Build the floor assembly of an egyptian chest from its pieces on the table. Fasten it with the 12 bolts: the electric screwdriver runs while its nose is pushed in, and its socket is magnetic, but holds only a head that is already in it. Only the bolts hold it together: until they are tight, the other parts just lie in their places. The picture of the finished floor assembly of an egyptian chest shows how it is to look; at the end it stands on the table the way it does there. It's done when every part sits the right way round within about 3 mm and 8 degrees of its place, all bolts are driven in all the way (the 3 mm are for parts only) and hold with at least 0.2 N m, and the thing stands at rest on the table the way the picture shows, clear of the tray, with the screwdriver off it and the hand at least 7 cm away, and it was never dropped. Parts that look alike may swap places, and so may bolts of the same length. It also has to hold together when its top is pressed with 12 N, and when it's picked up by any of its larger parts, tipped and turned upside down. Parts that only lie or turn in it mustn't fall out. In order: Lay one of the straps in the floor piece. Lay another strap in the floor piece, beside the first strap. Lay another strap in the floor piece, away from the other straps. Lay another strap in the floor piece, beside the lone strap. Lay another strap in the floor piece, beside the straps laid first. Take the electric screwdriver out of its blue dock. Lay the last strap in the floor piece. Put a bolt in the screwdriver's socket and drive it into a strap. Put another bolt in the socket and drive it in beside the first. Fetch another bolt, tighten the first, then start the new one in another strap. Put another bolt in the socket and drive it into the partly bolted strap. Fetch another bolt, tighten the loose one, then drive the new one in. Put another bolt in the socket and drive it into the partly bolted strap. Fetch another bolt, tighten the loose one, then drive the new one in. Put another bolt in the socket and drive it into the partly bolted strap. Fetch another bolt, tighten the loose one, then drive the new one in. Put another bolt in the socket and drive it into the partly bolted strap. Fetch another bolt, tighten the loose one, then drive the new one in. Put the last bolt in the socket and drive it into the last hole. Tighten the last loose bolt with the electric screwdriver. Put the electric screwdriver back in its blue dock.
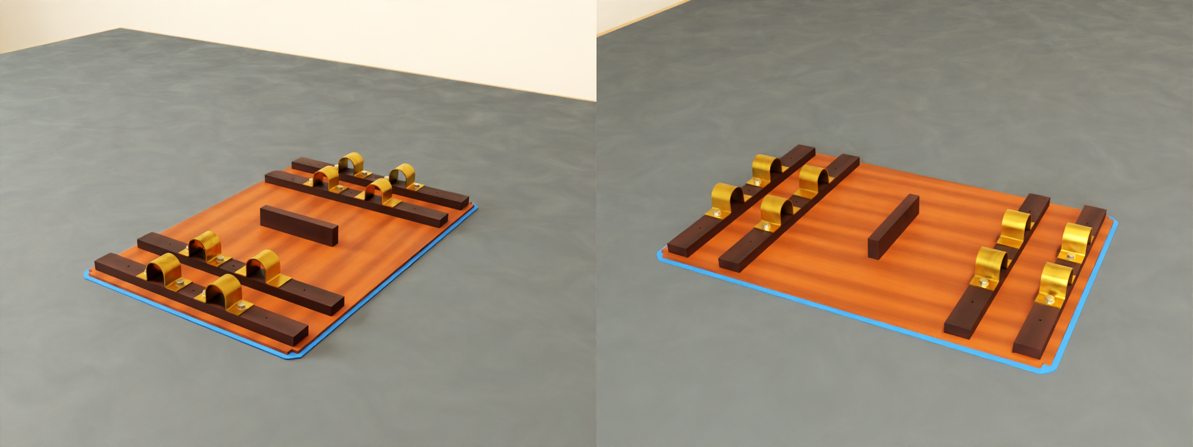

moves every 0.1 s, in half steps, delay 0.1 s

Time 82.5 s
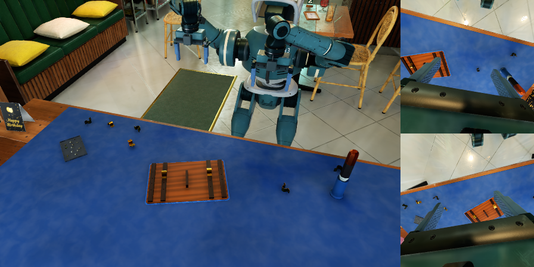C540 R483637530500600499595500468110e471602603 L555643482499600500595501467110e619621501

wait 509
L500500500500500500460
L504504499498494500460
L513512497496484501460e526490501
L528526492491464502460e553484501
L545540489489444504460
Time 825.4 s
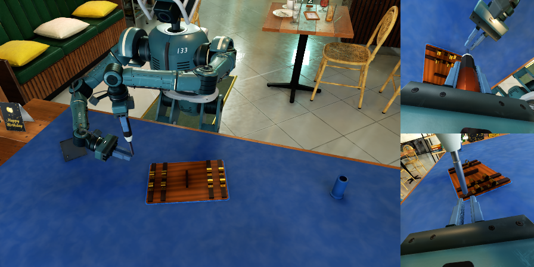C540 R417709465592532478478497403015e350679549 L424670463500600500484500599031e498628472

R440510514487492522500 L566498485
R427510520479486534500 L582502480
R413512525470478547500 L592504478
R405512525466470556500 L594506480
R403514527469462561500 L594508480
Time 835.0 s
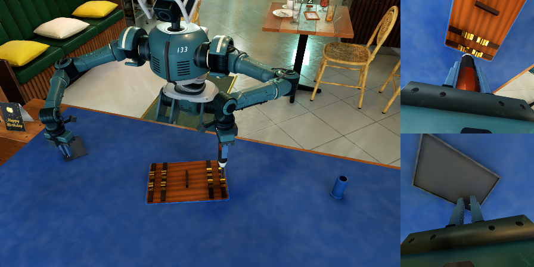C540 R343722483501600503594500466015e338656556 L512687443500600499484501599031e571641488

R500506500
R500504500
hold
hold
R500502500500500500492
hold
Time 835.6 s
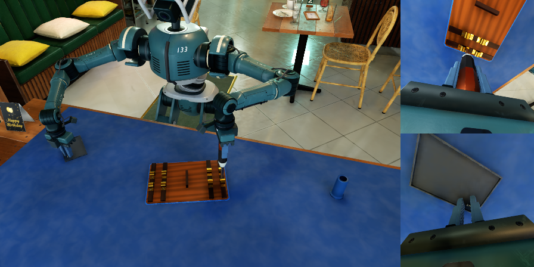C540 R343723483501600503594500466014e339657556 L512687443500600499484501599030e571641488

hold
hold
hold
R500502502500500500497
hold
hold
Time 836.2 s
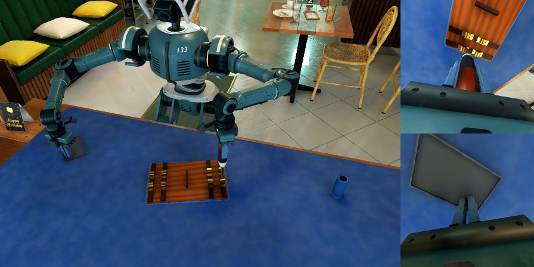C540 R343723483501600503594500466006e338657556 L512687443500600499484501599030e571641488

R500502500500500500506
hold
hold
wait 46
R500498500 L500500500
R500494500 L500504500
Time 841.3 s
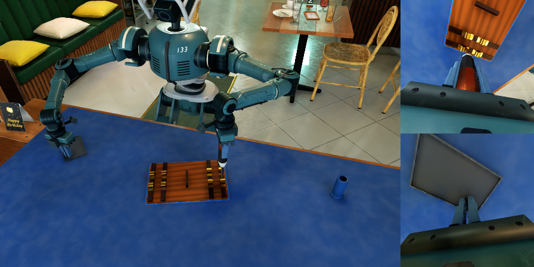C540 R343723483501600503594500466006e338657556 L512687443500600499484501599030e571641488

R502486502500506500500 L500508502
R504482503500514500500 L500510502
R509482506500528500500 L500510500
R514488509500542500500
R516498511500546500500
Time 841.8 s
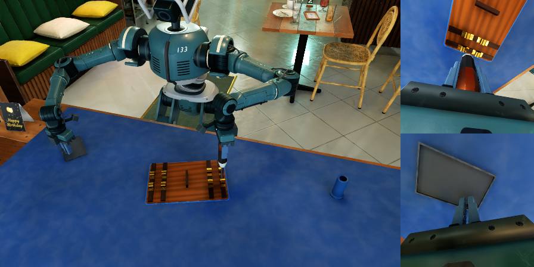C540 R345719485501600503588500452006e338656558 L511688443500600499484501599030e571641488

R514508511500542498500
R509514506500528498500
R504516503500514500500
R502514500
R500510500500500500515
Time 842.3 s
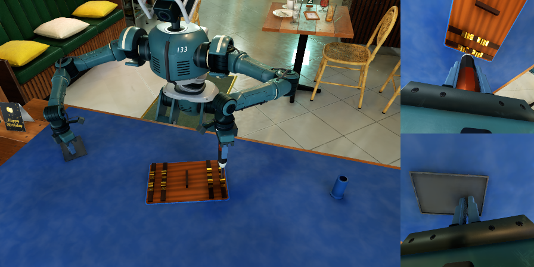C540 R347722487503600502571500430006e337657560 L511688443500600499484501599030e571641488

R500504500500500500506 L500504500
L500502500
hold
hold
hold
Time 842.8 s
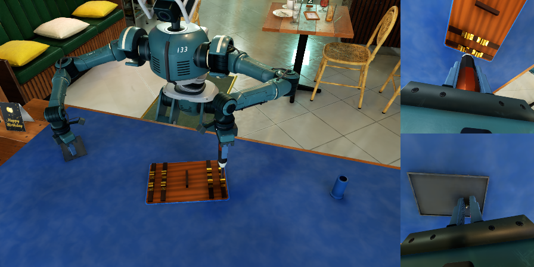C540 R347722487503600502571500430012e337657560 L511687443500600499484501599030e571641488

hold
R498498498
R498494498500498500500
R497490495498488502500
R496488491495476503500
R491492482491462504500
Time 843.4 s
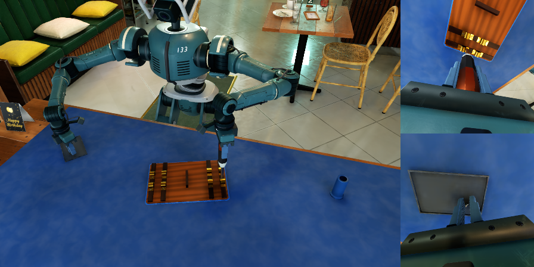C540 R346721486502600501575499434012e337656560 L511687443500600499484501599030e571641488

R490496478489450506500
R491500482493458507500
R494500489495472505500
R497500495497486504500
R498500500498496502500
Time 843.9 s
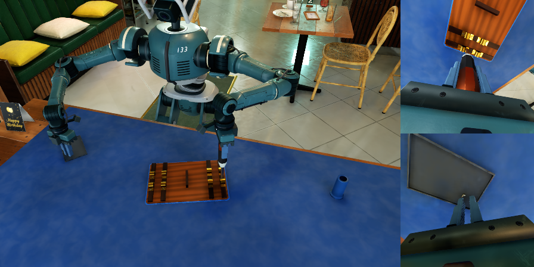C540 R345720482498600494593500463012e337656559 L511687443500600499484501599030e571641488

hold
hold
hold
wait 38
R500500498500500500503
R500496500 L500502500500496500500
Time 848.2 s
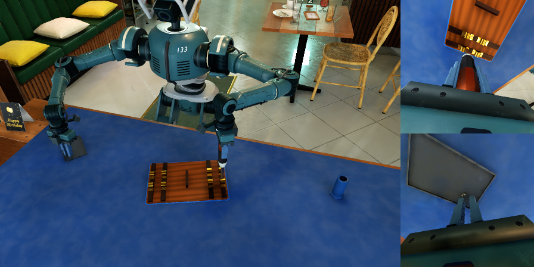C540 R345720482497600493593500464012e337656560 L511687443500600499484501599030e571641488

R500492500500500500496 L500502500500492500500
R500486500500510500500 L500500502500494500500
R498484502502522500500 L500498502
R495490505502542498500 L502494500
R494498507500560498500 L502490500
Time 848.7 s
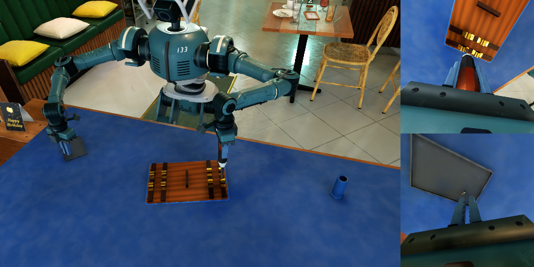C540 R344717482497600494588500453009e337655560 L511687443500600499480501598030e571641488

R492504509500574500500 L506486501
R490508508500582502500 L513488505
R492512509500574502500 L511494504
R494512507500558500500
R495510503500538500500 L500498500
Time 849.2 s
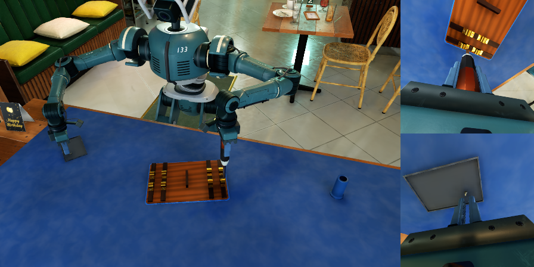C540 R342719485494600497544500410009e337656560 L514686444500600499480501598030e573641489

R498508502500520500500
hold
hold
hold
hold
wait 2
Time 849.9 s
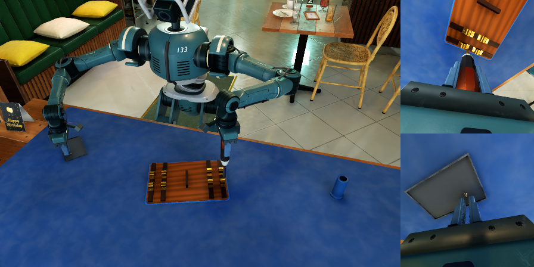C540 R341720485493600498526500404009e337657560 L514686444500600499480501598030e573641489

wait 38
L500496500
R500504500 L500492500
R500508500 L500484500
R500510500 L496474501
R500508500 L487468503500498500500
R500506500 L468468508
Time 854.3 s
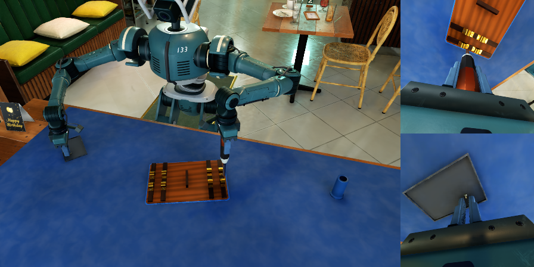C540 R342722485493600498526500404009e338658560 L512681444500600499479501598030e572640488

R500504500 L449472512500496500500
R500504500 L427478516500494500500
R500504500500500500491 L414484519500494500500
R500502500 L408486522500496500500
L405486523500494500500e436484464
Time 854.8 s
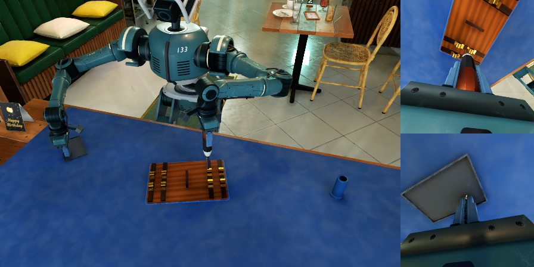C540 R342723485493600498526500404002e338658560 L495676448501600500475501597030e562638481

Re498492502 L406486522500494502500
L406484520500494502500
L404486519500494500500
L404488521500494500500
L406488522500494502500
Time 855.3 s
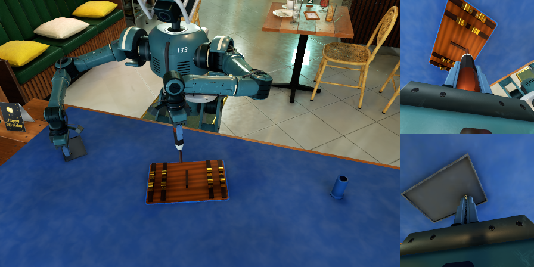C540 R342723485493600498526500404002e337657560 L469673454501600500470500595030e542634472

L406486522500494502500
L404486521500494500500
L405486523500494500500
L406486522498494502500
L408488520498494502500
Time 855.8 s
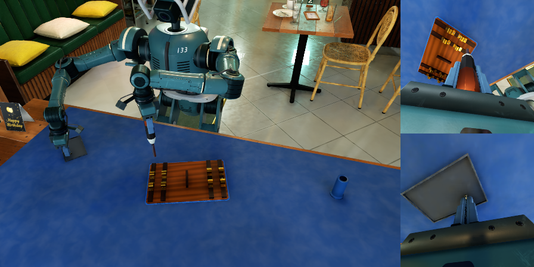C540 R342723485493600499526500404002e337657560 L443670460501600500464500593030e518630469

L414492519500496500500
L427496518500496500500
L447502512
L468506506500498502500
L485508503
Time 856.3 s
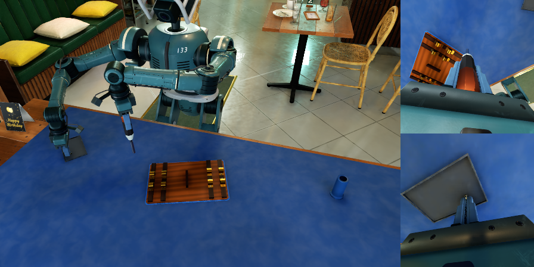C540 R342723485493600498526500404002e337657560 L423669464500600500461501592030e497628472

L496508501
hold
hold
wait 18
R500498500
R500492500
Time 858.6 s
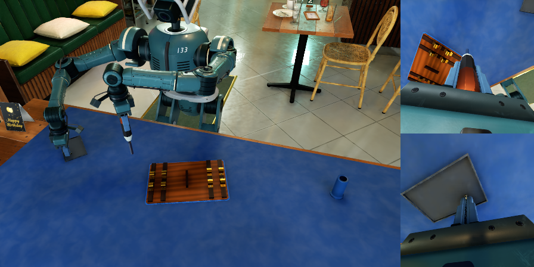C540 R342723485493600498526500404002e337657560 L422671464500600500460500592030e496629473

R502482498
R509472498499502496500
R526470491501502484500
R548476483504502472500
R572486476506504460500
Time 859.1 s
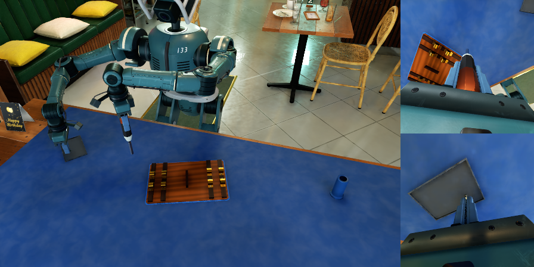C540 R344718484499600499525499403002e337656559 L422671464500600500460500592030e496629473

R592492472508504451500
R601496468509504445500
R603496466510506443500
R603494464510506443500
R601492466510504443500
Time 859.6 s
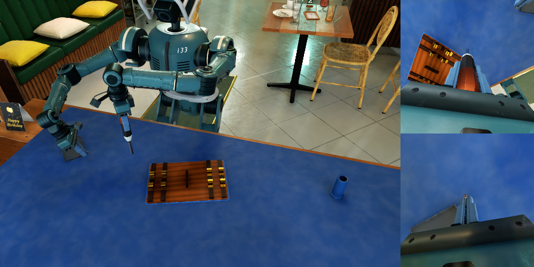C540 R371715475549587506519496402002e345664545 L422671464500600500460500592030e496629473

R597492465509504445500
R597490465511504445500
R595488466511504445500
R592488470511504447500
R582490476509502457500
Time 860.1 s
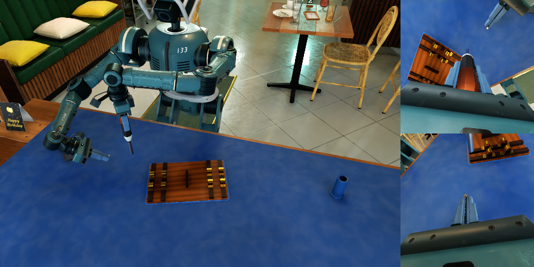C540 R395713466584554511514498401002e356673535 L422671464500600500460500592030e496629473

R575490485506502469500
R562488494504500480500
R549490500
R535492501500500498500
R520496502
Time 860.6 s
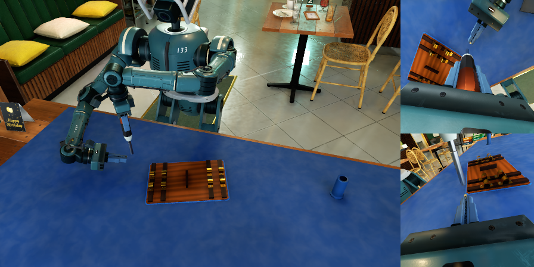C540 R415711463595529513513500401002e366680530 L422671464500600500460500592030e496629473

R508498502
hold
R500500500
hold
hold
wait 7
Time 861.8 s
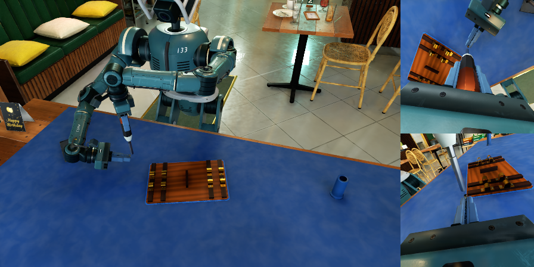C540 R417710463595529513513500401002e366680530 L422671464500600500460500592030e496629473

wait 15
R502498500500502502500
R505496503500502508500
R507496504500502508500
R509496504
R509498504
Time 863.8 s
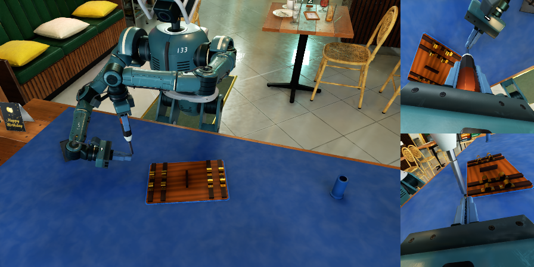C540 R418710464594533511512501401002e364680531 L422671464500600500460500592030e496629473

R506496501
R502496500
R502496500
R502496500
R502496500
